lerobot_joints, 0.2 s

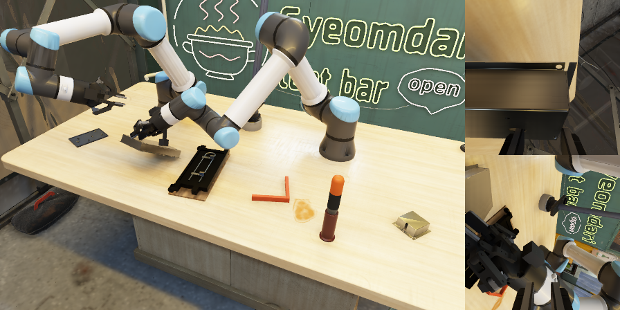R joints -9 34 57 28 65 -96, 569 -261 320, -74 54 -41, -50 -2 87, 16. L joints 36 37 97 180 59 112, 519 -237 165, 20 -78 -59, 82 -19 54, 34. Camera 1407 564 811, -76 -36 -54, -43 90 0
{"right_j1.pos": -8.8, "right_j2.pos": 34.0, "right_j3.pos": 57.1, "right_j4.pos": 27.9, "right_j5.pos": 65.2, "right_j6.pos": -95.8, "right_grip.pos": 19, "left_j1.pos": 36.4, "left_j2.pos": 36.8, "left_j3.pos": 96.6, "left_j4.pos": 180.4, "left_j5.pos": 59.5, "left_j6.pos": 112.5, "left_grip.pos": 40}

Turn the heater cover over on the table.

{"right_j1.pos": -8.8, "right_j2.pos": 34.0, "right_j3.pos": 57.1, "right_j4.pos": 27.9, "right_j5.pos": 65.2, "right_j6.pos": -95.8, "right_grip.pos": 19, "left_j1.pos": 34.1, "left_j2.pos": 41.1, "left_j3.pos": 89.6, "left_j4.pos": 167.9, "left_j5.pos": 54.7, "left_j6.pos": 113.9, "left_grip.pos": 1}
